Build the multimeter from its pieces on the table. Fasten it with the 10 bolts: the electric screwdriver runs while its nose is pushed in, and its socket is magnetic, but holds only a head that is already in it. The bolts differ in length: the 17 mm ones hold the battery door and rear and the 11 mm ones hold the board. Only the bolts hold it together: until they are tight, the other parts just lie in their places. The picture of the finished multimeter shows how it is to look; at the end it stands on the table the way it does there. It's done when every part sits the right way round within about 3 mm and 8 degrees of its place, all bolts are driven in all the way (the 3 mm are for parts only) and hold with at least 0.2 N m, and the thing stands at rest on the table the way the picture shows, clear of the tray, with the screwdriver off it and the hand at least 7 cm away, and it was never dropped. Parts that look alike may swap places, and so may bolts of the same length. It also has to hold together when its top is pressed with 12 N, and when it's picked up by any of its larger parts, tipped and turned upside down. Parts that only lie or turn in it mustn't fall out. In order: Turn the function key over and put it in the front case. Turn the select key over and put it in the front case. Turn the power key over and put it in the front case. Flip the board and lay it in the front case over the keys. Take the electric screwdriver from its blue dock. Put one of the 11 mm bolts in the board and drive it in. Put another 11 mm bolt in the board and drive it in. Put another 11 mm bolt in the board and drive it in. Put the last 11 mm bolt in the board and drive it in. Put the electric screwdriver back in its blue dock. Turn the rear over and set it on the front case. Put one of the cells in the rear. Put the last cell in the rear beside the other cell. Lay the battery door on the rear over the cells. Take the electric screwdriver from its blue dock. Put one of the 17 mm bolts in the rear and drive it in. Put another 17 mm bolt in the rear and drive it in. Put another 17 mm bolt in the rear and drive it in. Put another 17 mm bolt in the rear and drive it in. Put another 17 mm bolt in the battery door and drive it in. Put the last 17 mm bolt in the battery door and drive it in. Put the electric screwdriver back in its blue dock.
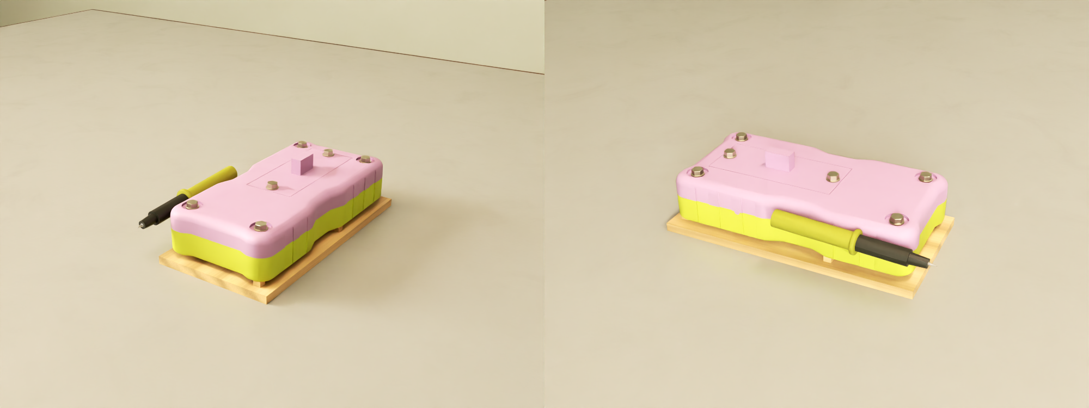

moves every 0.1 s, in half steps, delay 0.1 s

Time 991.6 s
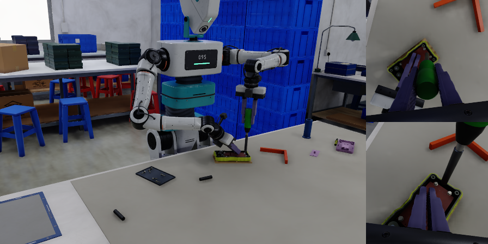C518 R570651613562565544558500419004e453604589 L576614610500600498591499458032e625542670

L454496536
L444498521
L440498505
L443500489
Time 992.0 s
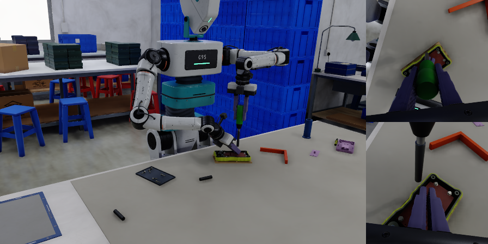C518 R570651613562565544558500419004e453604589 L567613619500600498591499458032e624541669

L447502479501500502500
L455506476
L466510478
L479514484
